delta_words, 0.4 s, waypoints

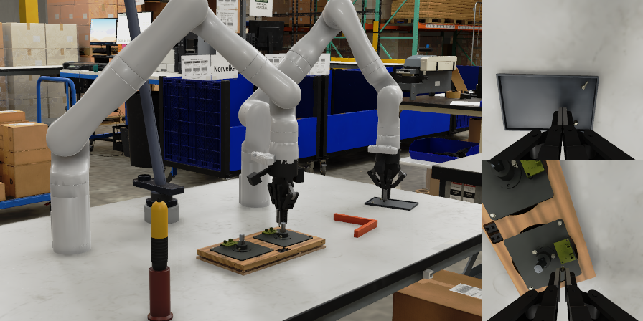R 108 439 1646, -1 100 0, -41 0 91, 6. L 470 481 2078, 0 100 0, -88 0 48, 0. Camera 1275, 0 18 98, 100 -1 0

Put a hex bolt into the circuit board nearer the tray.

R right 1 down 8 tipaway 0 close 6 L left 8 down 1 near 12 tipaway 0
